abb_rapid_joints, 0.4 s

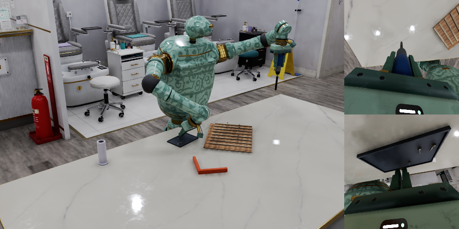R joints 102 46 -122 102 -99 105 9, 349 -269 30, -65 -7 -75, 11 -99 0, 6. L joints 130 64 -92 101 164 -143 77, 465 359 333, 0 0 -100, -33 -94 0, 34. Torso joints 238. Base. Camera 1646 -1312 816, -74 56 -38, 60 80 0
T_ROB_R: MoveAbsJ [102.4,45.5,-122.0,102.3,-99.4,105.4,9.4], vmax, fine, tool0;
T_ROB_R: g_MoveTo 6.1;
T_ROB_L: MoveAbsJ [130.5,63.8,-91.5,100.7,163.5,-143.1,76.6], vmax, fine, tool0;
T_ROB_L: g_MoveTo 34.2;
Set_torso [237.5];
Set_base [0.0,0.0,0.0];

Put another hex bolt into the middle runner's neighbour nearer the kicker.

T_ROB_R: MoveAbsJ [104.7,44.0,-118.3,103.7,-96.7,106.3,4.8], vmax, fine, tool0;
T_ROB_R: g_MoveTo 0.1;
T_ROB_L: MoveAbsJ [130.6,63.8,-91.6,100.6,163.7,-143.2,76.7], vmax, fine, tool0;
T_ROB_L: g_MoveTo 0.0;
Set_base [0.1,0.0,0.0];
